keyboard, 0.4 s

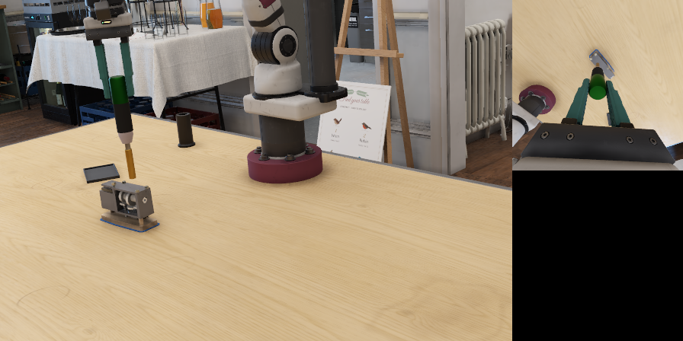R -277 237 1316, 0 100 -1, -100 0 -3, 30. Camera 505, -3 30 95, 100 9 0

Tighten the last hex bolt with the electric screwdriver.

> a32 f1 w11 x30
